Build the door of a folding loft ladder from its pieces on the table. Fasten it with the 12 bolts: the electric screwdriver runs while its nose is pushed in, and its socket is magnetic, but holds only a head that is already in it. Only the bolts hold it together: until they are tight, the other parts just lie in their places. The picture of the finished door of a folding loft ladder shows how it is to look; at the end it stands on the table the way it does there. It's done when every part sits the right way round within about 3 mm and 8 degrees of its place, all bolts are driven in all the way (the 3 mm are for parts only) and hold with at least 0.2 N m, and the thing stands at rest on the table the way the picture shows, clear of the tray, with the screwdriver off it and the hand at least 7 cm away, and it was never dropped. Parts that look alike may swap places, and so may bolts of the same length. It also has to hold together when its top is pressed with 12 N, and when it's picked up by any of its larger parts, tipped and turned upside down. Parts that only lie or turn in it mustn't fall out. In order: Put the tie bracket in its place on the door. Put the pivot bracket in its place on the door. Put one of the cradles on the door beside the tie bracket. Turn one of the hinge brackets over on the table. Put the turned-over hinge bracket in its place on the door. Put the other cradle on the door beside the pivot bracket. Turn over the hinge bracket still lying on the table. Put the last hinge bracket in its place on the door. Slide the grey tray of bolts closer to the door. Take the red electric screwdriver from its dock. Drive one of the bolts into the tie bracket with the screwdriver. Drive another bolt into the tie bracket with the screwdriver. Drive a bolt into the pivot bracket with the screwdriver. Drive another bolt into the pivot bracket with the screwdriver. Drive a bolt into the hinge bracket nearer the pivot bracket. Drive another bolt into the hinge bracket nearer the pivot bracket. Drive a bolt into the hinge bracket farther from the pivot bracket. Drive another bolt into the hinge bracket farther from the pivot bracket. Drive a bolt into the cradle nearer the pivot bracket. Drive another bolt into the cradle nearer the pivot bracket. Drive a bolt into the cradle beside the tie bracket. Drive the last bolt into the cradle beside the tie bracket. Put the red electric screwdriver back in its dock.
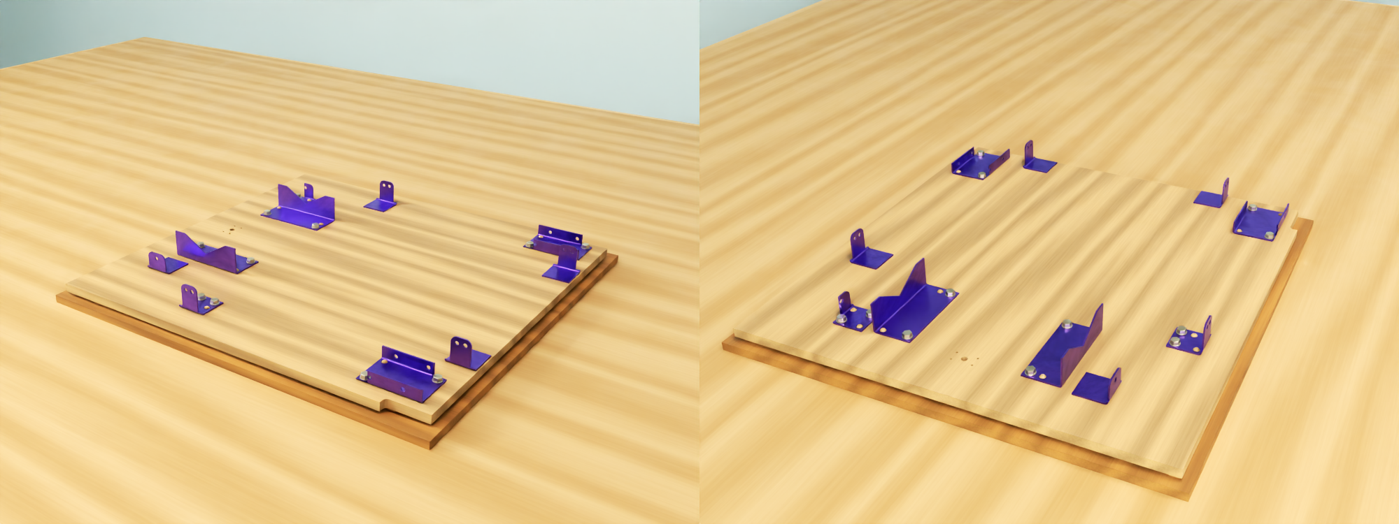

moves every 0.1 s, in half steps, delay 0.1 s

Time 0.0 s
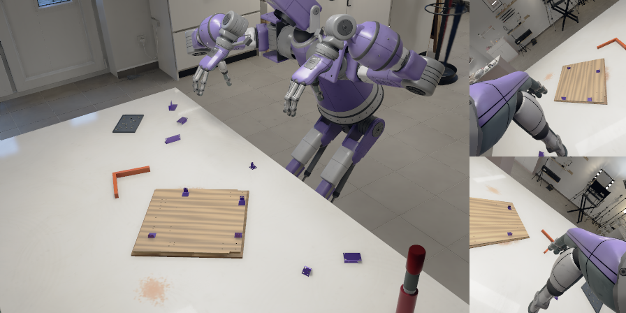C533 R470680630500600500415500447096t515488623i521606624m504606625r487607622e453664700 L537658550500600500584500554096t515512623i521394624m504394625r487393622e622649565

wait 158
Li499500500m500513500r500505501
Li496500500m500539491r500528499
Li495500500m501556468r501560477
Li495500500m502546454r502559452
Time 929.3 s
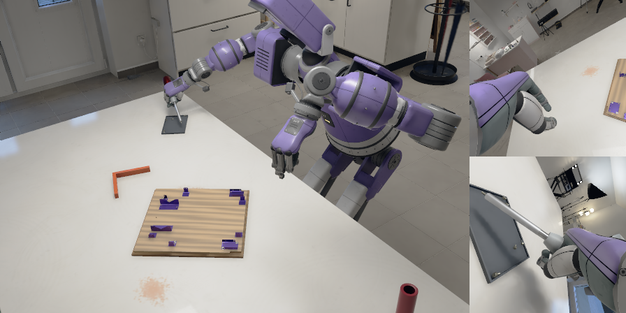C533 R415737717466587534412484455000t535564602i520540565m506540564r490537558e519670725 L519669486500600500567500574005t515468624i515438625m507456574r490459566e606649494

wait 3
Rm499508495
hold
R500498500e504510499
Re512528497
Re516542496
R502500501e517550494
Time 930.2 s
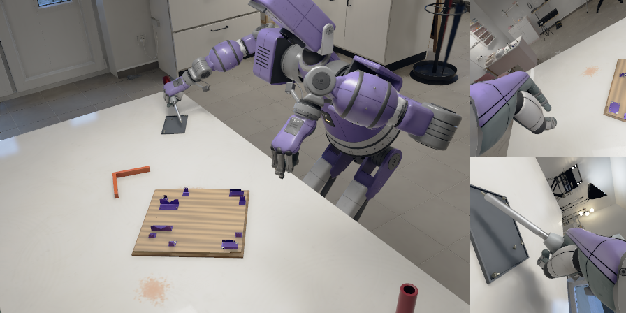C533 R414737717466587534412484455000t535564602i520540565m505540564r490538558e520673725 L519669486500600500567500574005t515468624i515438625m507456574r490459566e606648494

Re518556490
Re515558486
Re512562481
Re511568477
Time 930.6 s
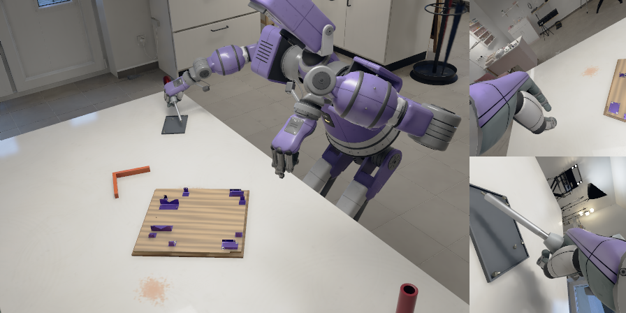C533 R415737717466588534412484455000t535564602i520540565m505540564r490538558e523684723 L519669486499600500567500574005t515468624i515438625m507456574r490459566e606649494

Re508570472
Re503570467
Rr500505496e499570461
Re494568456
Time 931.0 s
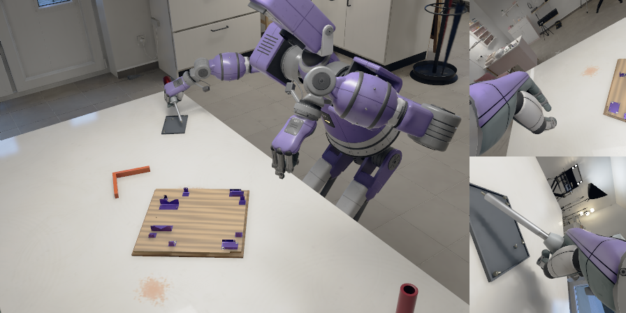C533 R415737717466588534412484455000t535564602i520540565m505540564r490538558e525698717 L519669486500600500567500574005t515468624i515438625m507456574r490459566e606649494

Rm501508495e489566453
R503494495502498500500e491550461
R509488488502492501500
R515478474505482503500
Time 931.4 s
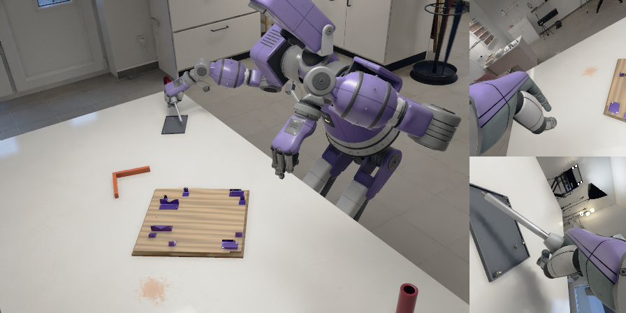C533 R415737717466588534413484454000t535564602i520540565m506540564r490538558e523712708 L519669486500600500567500574005t515468624i515438625m507456574r490459566e606649494

R523470456509470504500
R524460435512460507500i500507494
R526456416512450509500m499508495
R523456404512446509500e513486511
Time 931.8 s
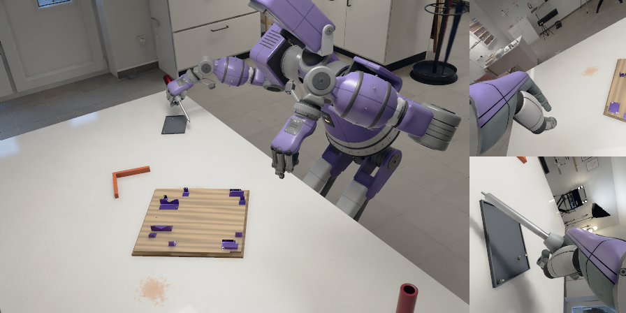C533 R419731708456584532424484437000t535564602i520540565m506540565r490538558e528710710 L519669486500600500567500574005t515468624i515438625m507456574r490459566e606649494

R522460398511448510500
R523464394509448512500
R527468393507448513500i501506493
R530468392507450513500
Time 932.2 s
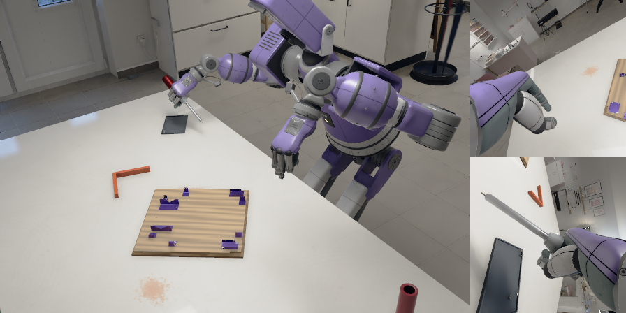C533 R423723687440577520454486412000t535564602i520541565m505540565r490538558e530708712 L519669486500600500567500574005t515468624i515438625m507456574r490459566e606649494

R533472394505452513500
R533474396503452514500
R535476393503452514500
R537476393503454512500r499505496
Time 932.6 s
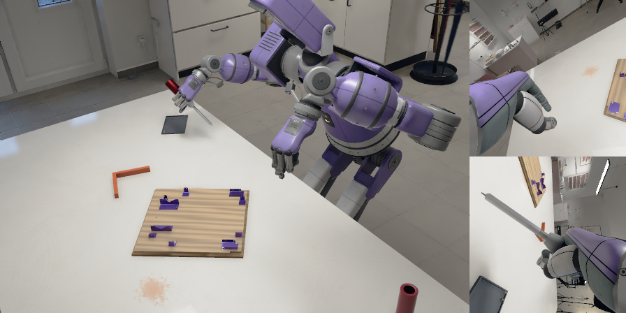C533 R429717665428570500488488401000t535564602i520540565m505540565r490538558e529707712 L519669486500600500567500574005t515468624i515438625m507456574r490459566e606649494

R539476394501454512500
R542478398499454513500
R545478401497454513500
R547478403497454513500m501507494
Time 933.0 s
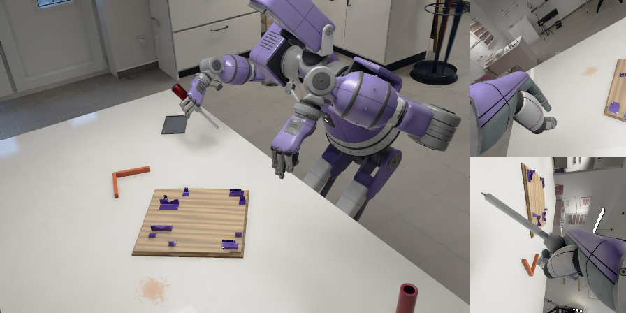C533 R437712642425562477522490403000t535564602i520540565m505540565r490538558e523706713 L519669486500600500567500574005t515468624i515438625m507456574r490459566e606649494

R552478404495454513500
R554480405495454513500
R556482403493452512500i501506493
R556484407493450512500m500508495
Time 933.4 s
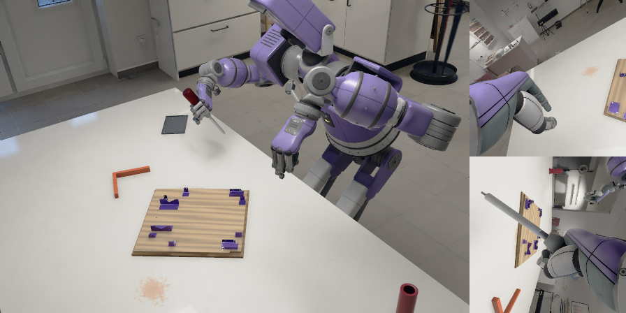C533 R447707621431554452553492416000t535564602i520540565m506540564r490538558e515706711 L519669486500600500567500574005t515468624i515438625m507456574r490459566e606649494

R559486410491450512500
R560486414490450511500
R564488413488448511500
R568488410488444511500m499508495
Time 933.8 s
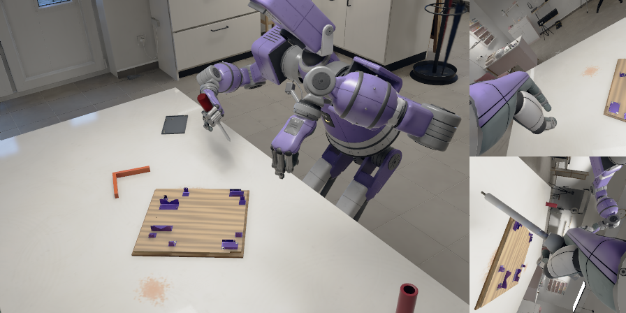C533 R460704601447544427579494439000t535564602i521540565m506540564r490538558e502705707 L519669486500600500567500574005t515468624i515438625m507456574r490459566e606649494

R566488413486442509500
R562488414483440508500
R560492412481436506500
R556494413481434505500
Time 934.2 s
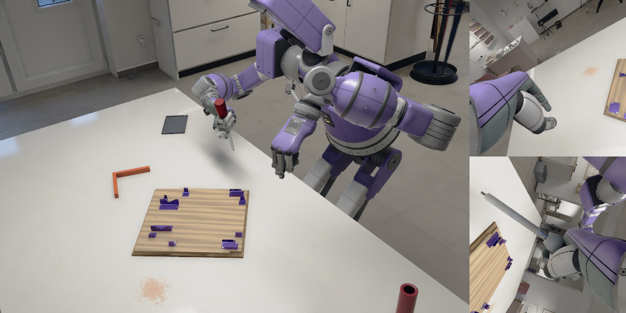C533 R475701582479532408597497476000t535564602i521540565m505540564r490538558e488711692 L519669486500600500567500574005t515468624i515438625m507456574r490459566e606649494

R551496412478428503500
R541500412478428501500
R528506418479430499500
R515512425483438498500
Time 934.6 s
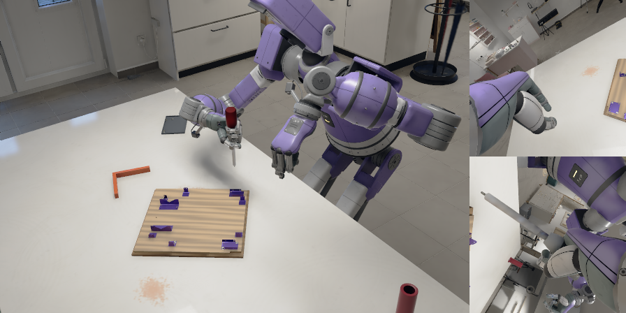C533 R487700563526516405596500526000t535564602i521540565m505540564r490538558e478719661 L519669486500600500567500574005t515468624i515438625m507456574r490459566e606649494

R506518437487450497500
R497524453491464498500
R496526472496480499500m501508495
R495522487500492500500r500505496
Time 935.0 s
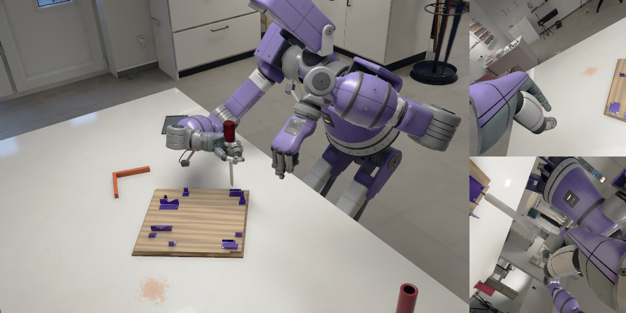C533 R491703551561504421579503561000t535564602i521540565m505540564r490538558e475715634 L519669486500600500567500574005t515468624i515438625m507456574r490459566e606649494

R497514497
R500508500502500501500
hold
hold
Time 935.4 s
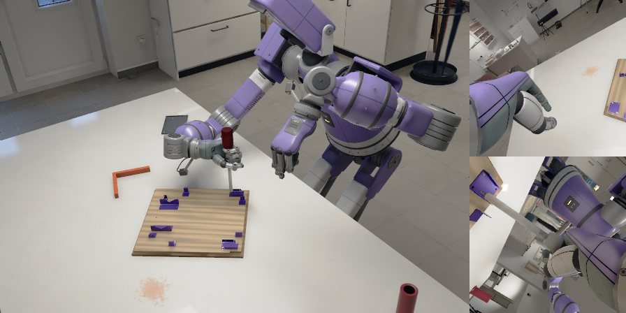C533 R490707549564503423577503564000t535564602i521540565m506540565r490538558e476715631 L519669486500600500567500574005t515468624i515438625m507456574r490459566e606649494

hold
Ri500506493m499508495
Rr500505497
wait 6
Rr499505496
hold
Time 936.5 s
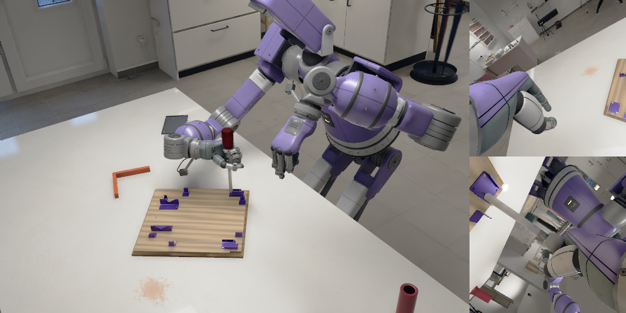C533 R490707549564503423577503564000t535564602i520540565m505540565r490538559e476715631 L519669486500600500567500574005t515468624i515438625m507456574r490459566e606649494

Rm501507494
hold
hold
hold
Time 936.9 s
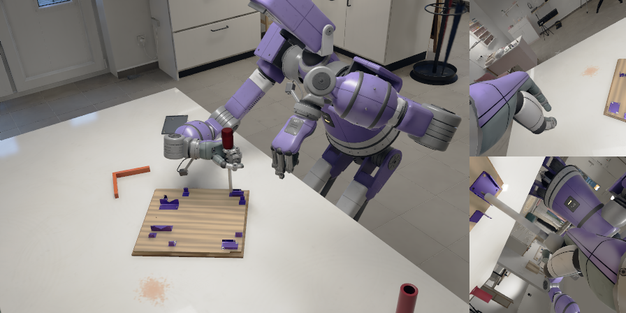C533 R490707549564503423577503564000t535564602i520540565m506539564r490538558e476715631 L519669486500600500567500574005t515468624i515438625m507456574r490459566e606649494

Rm500508495
hold
Rr500505496
hold
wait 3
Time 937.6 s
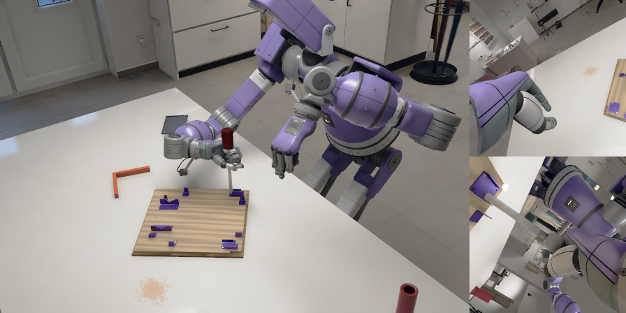C533 R490707549564503423577503564000t535564602i520540565m506540564r490538558e476715631 L519669486500600500567500574005t515468624i515438625m507456574r490459566e606649494

hold
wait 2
Rm499508495
hold
Ri501506493
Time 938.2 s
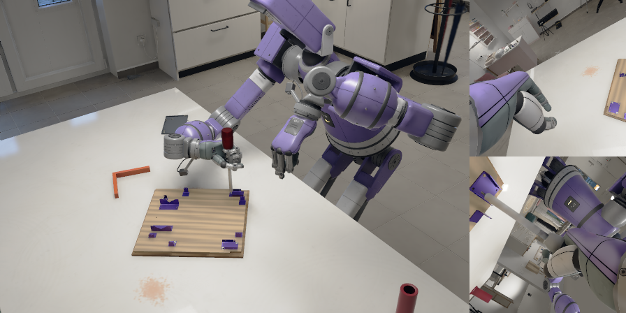C533 R490707549564503423577503564000t535564602i520540565m506540564r490538558e476715631 L519669486500600500567500574005t515468624i515438625m507456574r490459566e606649494

hold
hold
Rm500508495
hold
hold
hold
hold
Rm501508495
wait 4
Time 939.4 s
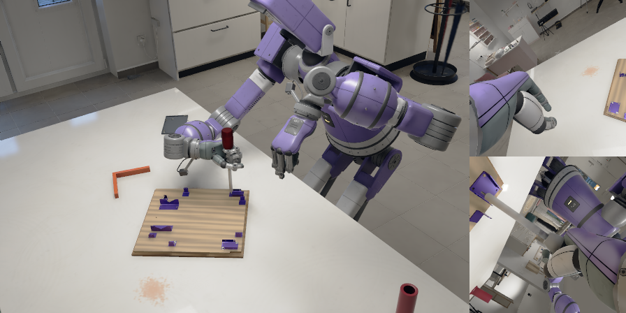C533 R490707549564503423577503564000t535564602i521540565m506540565r490538558e476715631 L519669486500600500567500574005t515468624i515438625m507456574r490459566e606649494

hold
hold
hold
Rm499508495
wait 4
Ri500507494
Rr499505497
hold
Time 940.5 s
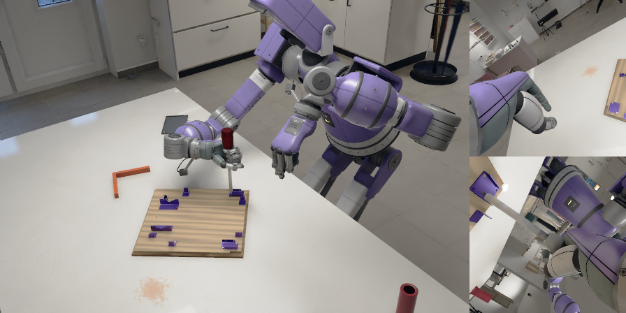C533 R490707549564503423577503564000t535564602i520540565m505540565r490538558e476715631 L519669486500600500567500574005t515468624i515438625m507456574r490459566e606649494

hold
Ri501506493
Rm501507494
Rr500505496
hold
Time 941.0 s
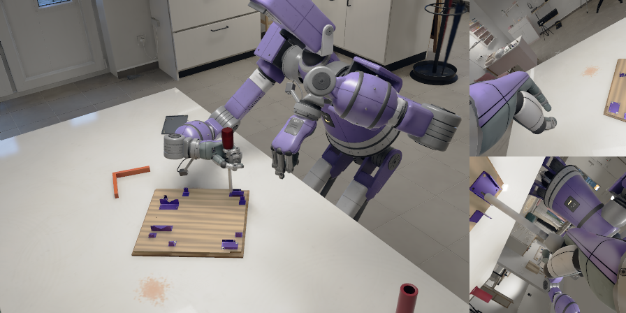C533 R490707549564503423577503564000t535564602i520541565m505540565r490538559e476715631 L519669486500600500567500574005t515468624i515438625m507456574r490459566e606649494

hold
hold
hold
Rr499505496
hold
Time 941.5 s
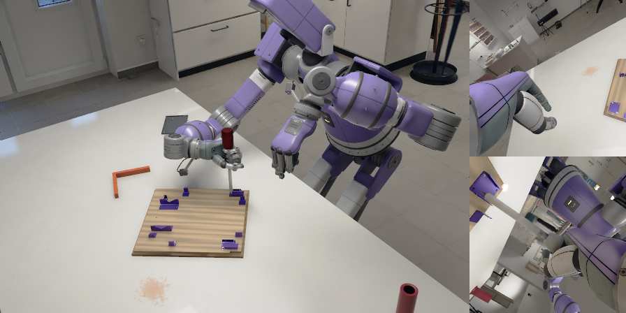C533 R490707549564503423577503564000t535564602i520540565m506540564r490538558e476715631 L519669486500600500567500574005t515468624i515438625m507456574r490459566e606649494

hold
hold
Rm499508495
hold
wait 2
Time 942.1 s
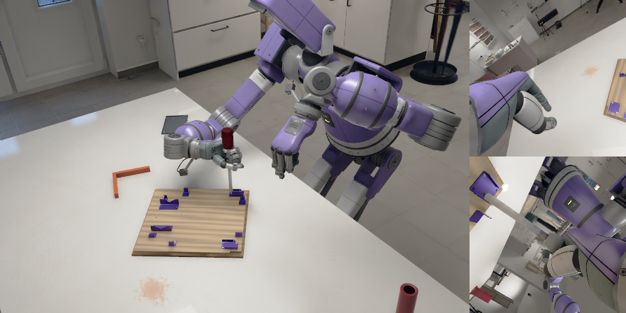C533 R490707549564503423577503564000t535564602i520540565m505540565r490538558e476715631 L519669486500600500567500574005t515468624i515438625m507456574r490459566e606649494

hold
Rr500505496
hold
hold
Ri501506493m501508495
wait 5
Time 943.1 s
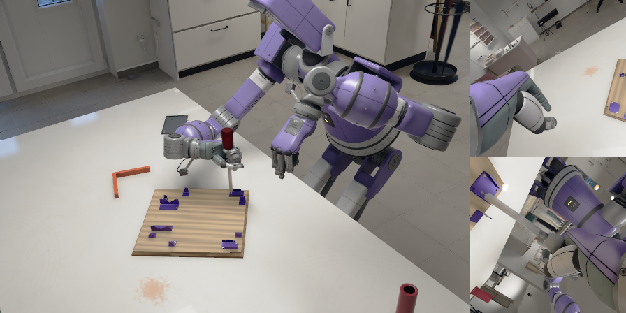C533 R490707549564503423577503564000t535564602i521540565m506540565r490538558e476715631 L519669486500600500567500574005t515468624i515438625m507456574r490459566e606649494

hold
hold
hold
Ri500506492m499508495
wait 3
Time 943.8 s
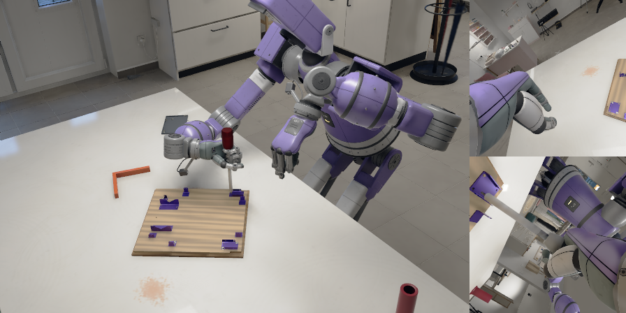C533 R490707549564503423577503564000t535564602i520540565m505540565r490538558e476715631 L519669486500600500567500574005t515468624i515438625m507456574r490459566e606649494

hold
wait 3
Ri501506493m501507494
hold
hold
